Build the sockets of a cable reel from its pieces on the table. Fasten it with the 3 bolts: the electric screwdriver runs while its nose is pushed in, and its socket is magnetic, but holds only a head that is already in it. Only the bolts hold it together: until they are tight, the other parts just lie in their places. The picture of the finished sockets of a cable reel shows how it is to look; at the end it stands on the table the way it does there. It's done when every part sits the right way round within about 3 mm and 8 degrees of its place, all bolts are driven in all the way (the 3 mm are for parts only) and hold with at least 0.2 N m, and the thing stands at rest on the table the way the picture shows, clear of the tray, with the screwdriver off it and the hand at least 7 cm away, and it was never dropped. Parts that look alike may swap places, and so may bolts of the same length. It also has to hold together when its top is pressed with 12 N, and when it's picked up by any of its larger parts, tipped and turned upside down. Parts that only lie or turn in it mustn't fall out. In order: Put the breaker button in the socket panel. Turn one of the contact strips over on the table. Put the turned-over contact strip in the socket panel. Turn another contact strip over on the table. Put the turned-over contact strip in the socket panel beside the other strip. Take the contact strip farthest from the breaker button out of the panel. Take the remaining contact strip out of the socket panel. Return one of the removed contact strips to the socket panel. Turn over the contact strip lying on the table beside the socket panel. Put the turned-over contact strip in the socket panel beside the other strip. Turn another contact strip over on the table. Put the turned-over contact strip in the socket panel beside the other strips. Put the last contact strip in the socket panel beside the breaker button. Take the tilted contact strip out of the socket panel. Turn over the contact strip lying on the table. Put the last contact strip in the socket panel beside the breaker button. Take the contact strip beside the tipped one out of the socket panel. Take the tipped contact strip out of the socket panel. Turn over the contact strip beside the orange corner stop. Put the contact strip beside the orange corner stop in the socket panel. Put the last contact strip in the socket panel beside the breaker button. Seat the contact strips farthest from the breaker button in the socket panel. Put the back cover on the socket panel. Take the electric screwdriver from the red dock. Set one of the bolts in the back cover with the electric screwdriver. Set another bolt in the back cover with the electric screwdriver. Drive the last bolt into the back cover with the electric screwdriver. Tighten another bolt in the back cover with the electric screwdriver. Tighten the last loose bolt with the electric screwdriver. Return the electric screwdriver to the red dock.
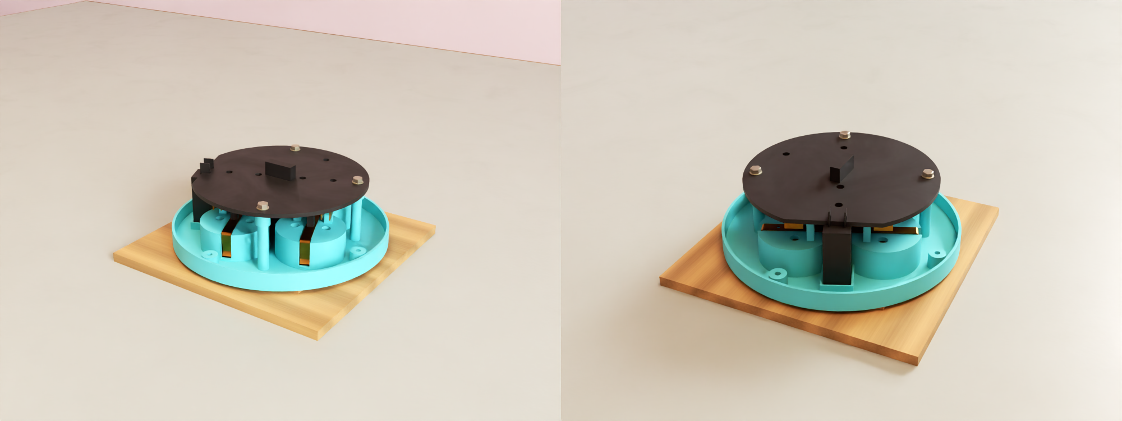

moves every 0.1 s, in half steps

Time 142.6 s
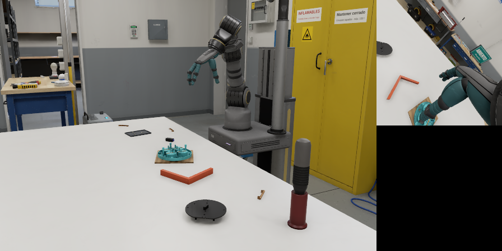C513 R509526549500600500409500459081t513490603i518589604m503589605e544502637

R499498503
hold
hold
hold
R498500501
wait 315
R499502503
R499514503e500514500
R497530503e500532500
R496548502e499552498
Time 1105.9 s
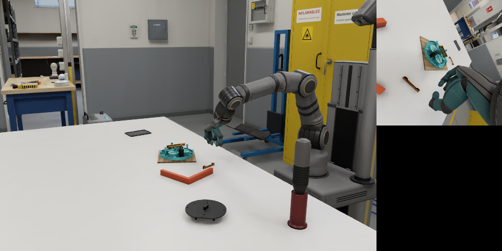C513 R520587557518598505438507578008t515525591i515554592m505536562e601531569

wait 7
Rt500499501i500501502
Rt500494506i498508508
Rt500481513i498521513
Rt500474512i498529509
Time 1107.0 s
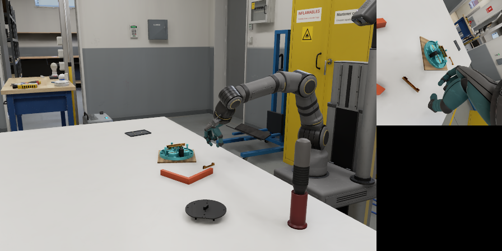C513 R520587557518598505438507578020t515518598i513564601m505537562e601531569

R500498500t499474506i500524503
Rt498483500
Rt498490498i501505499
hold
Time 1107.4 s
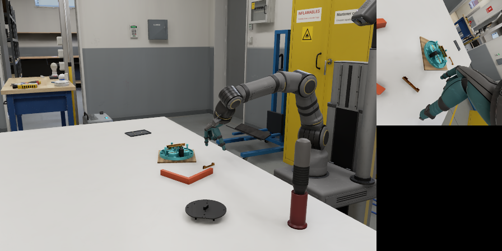C513 R520586557518598505438507578059t513492604i513588604m505537562e601531569

hold
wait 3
B500501500
B502506500
B506515500
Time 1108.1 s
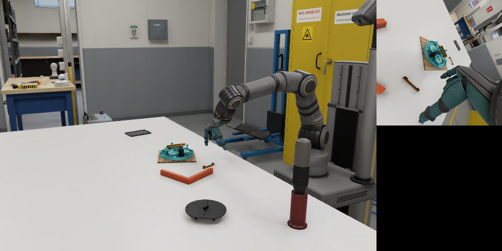C513 R520586556518598505438507578061t513489603i513589604m505537562e601531568

B511526501
B514536501
B517544501
B520552501
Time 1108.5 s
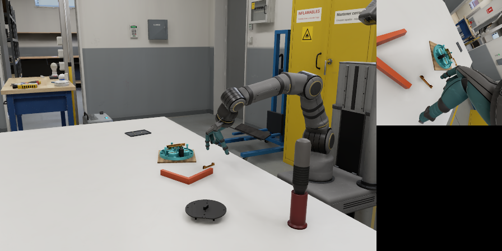C513 R521586541518598505437507578061t513489603i513589604m505537562e602531553

B523558501
B525562502
B526564502
B526565502
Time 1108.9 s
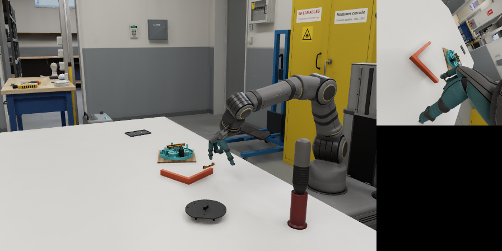C513 R522586513518598506437507577061t513489603i513589604m505537562e603531526

B525564501
B524561501
B522557501
B519550501
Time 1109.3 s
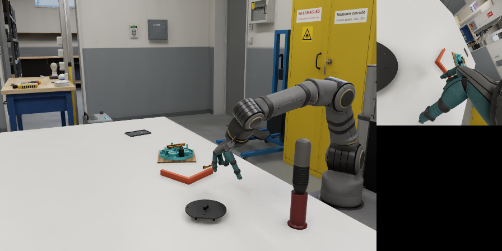C513 R523586485518598506437507577061t513489603i513589604m505537562e604531498

B516542501
B513533501
B510524501
B505513500
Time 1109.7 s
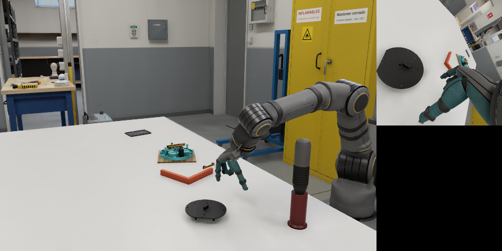C513 R524586469518598506437507577061t513489603i513589604m505537562e605531482

hold
hold
hold
hold
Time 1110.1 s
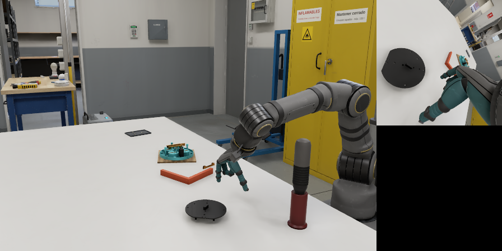C513 R524586468518598506437507577061t513489603i513589604m505537562e605531481

hold
hold
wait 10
Rt500502501i500497501
R500498511t500512502i500489502
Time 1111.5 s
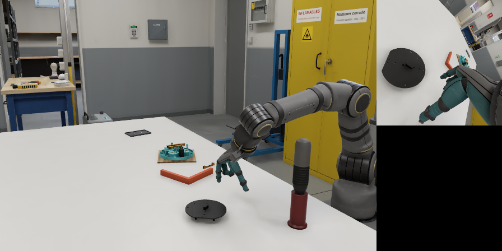C513 R524586468518598506437507577059t512490603i513587604m505537562e605531481

R500498526502500499500t500517501i500484501
R497498551503498497500i500487500
R495498573505498496500t500510500i500489500
R495496593507496495500t500510500i500488500
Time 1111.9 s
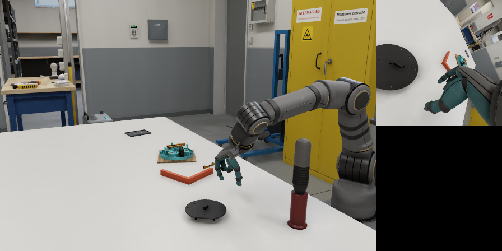C513 R524586477519598508436507577033t513508605i513570605m505537562e605529484

R495498606509498494500t500514500i500488500
R494498617508496493500i500488500
R494500623508498493500t500510500i500495500
R492500629508496493500t500505500i500495500
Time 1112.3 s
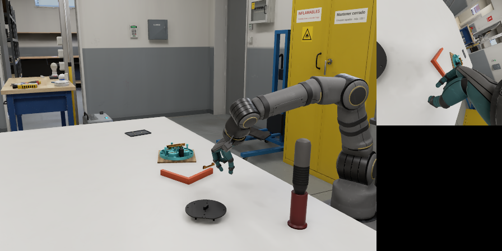C513 R523586496523597512435506576014t513521605i513558605m505537562e607527489

R492504629509496494500t500503500i500496500
R492506629509496494500i500498500
R492504629509496494500t501512497i501488497m500500499
R491502627508498493500t502523492i503478491m500500497
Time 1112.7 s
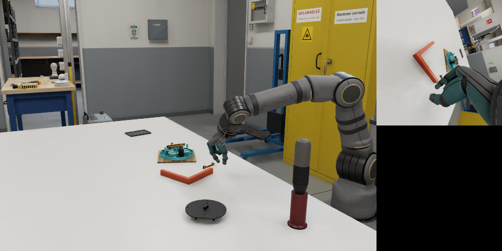C513 R521586518526595517433505574002t513529603i513548604m505537562e606526494

R493500626509498494500t503526489i505475488
R493500626509496494500t499492502i498510503m500500501
R493500626509496494500t499490503
R493502626509496494500
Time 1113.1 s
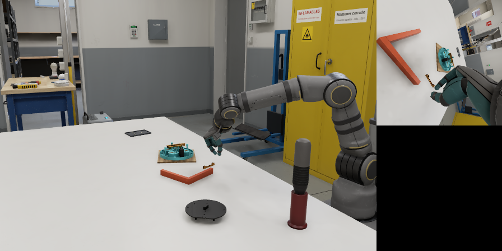C513 R520586539529593522432504573004t513528604i513551605m506537562e603527497

R495508621510496494500
R498524600509496494500
R498546570507498495500
R497554540
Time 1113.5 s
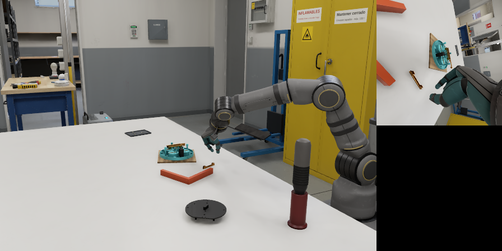C513 R519591555532591526431503572007t513525604i513553605m506537562e597530499

R497548519
R499532507
hold
hold
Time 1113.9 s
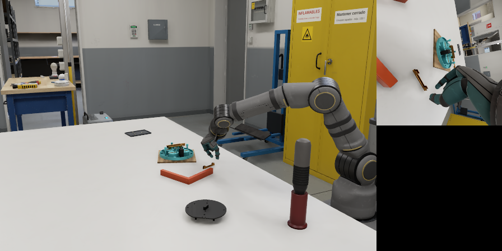C513 R519596556532591527431503572008t513525604i513553605m506537562e595531499

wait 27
Rt500501500i500499500
R493502494502498499500t501505499i501495499
R483504485t501514496i502486496m500500498
R472508473t502522491i504479491m500500497
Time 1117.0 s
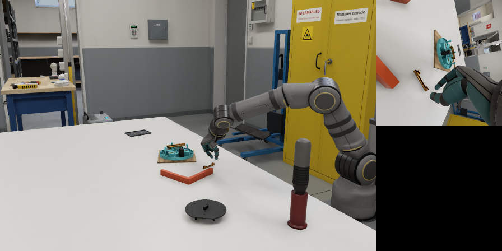C513 R518597556532591528431503572000t513531603i514547604m506537562e594531498

R465510467t502519492i503483492
R461510462t499492503i498509503m500500502
R459508463t500491503i498509503m500500502
R466512469m500500502
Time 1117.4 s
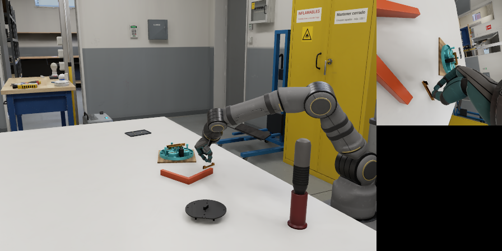C513 R512598550532590528431503572000t513531603i514549605m506537561e590534496

R474518478
R487522488
R493522494
R498516496500498500500
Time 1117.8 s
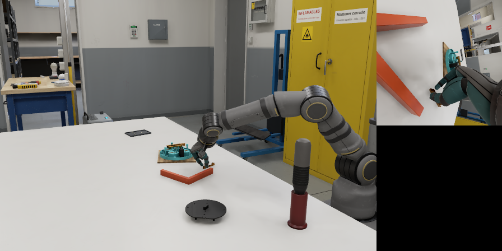C513 R509601547532590528431503572005t513527604i513551605m506537562e587537495

hold
hold
hold
R498502501
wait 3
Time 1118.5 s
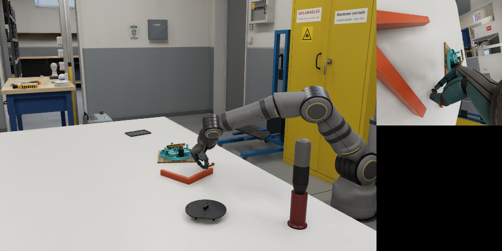C513 R509602547532590528430503571005t513527604i513551605m506537562e587537495

hold
hold
hold
Ri500501500
R500500500
hold
hold
hold
hold
hold
Ri500501500
hold
Ri500501501
hold
hold
hold
hold
hold
hold
Ri500502500
hold
hold
Ri499502500
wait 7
Rt500501500i500501500
Ri500499500
R500498500t500505499i501495499m500500499
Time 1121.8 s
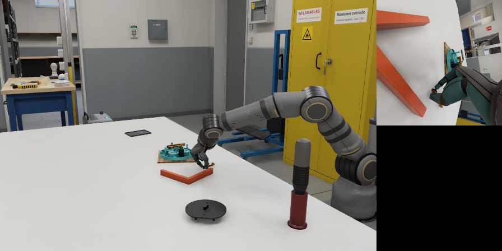C513 R509602547532590528430503571005t513528604i513552605m506537562e587537495

Rt500506498i501493498m500500497
Rt500506498
Rm500500497
Rm500500497
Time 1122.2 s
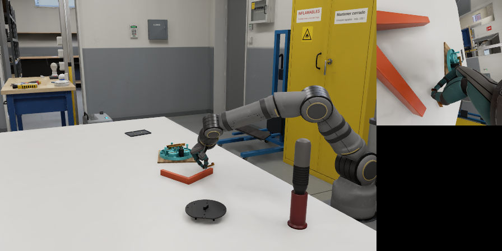C513 R509602547532590528430503571000t513532603i514547604m506537559e587537495

hold
Rm500500497
hold
Rm500500498
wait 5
Rt501502500
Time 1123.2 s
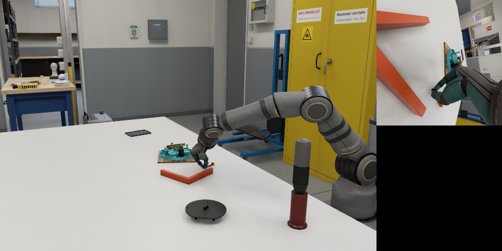C513 R509602547532590528430503571000t513532603i514547604m506537555e587537495

hold
hold
Rt500503499i500497499
hold
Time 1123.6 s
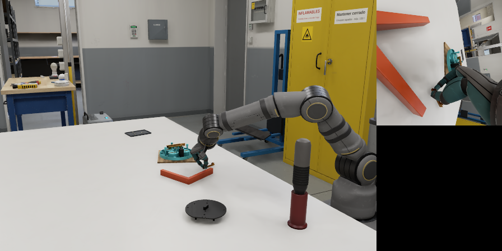C513 R509602547532590528430503571000t513532603i514547604m506537555e587537495

R500492500495500504500
R501482502487500512500
R503464501477500522500
R505450502464500534500
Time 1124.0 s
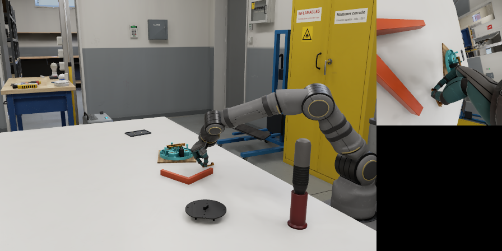C513 R509600547527593523430503571000t513532603i514547604m506537555e590535497

R506442504455500544500
R507446508449500549500
R508458510444500553500
R506472510442500554500
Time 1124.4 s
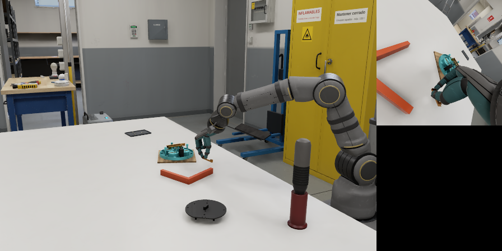C513 R509592546502600495429504570000t513532603i514547604m506537555e601527504

R506482509443500556500
R506490509443500556500
R506496509443500556500
R506498509443500556500
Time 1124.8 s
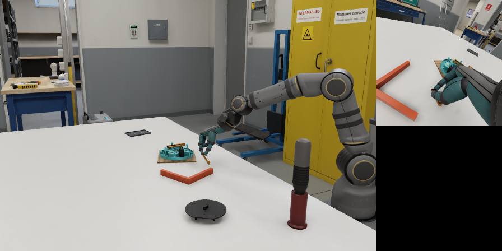C513 R510590546472589463427505568000t513532603i514547604m506537555e609525510

R503502507448502552500
R501506508453502545500
R500510506468502532500
R500514504480500521500
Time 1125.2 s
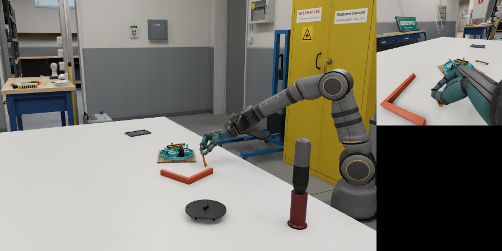C513 R509590547452565442426505567000t513532603i514547604m506537555e609525515

R501514502
R500514500
R503508503
R507506508
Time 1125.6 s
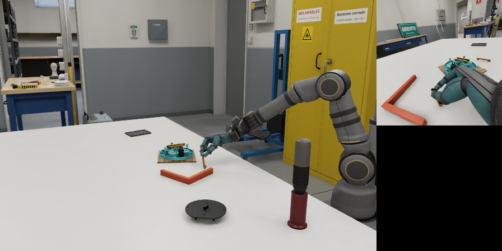C513 R510592547449561439426504567000t513532603i514547604m506537555e608526516

R515504516
R519502520i500498500
R522502521505500496500
R520500522509500490500
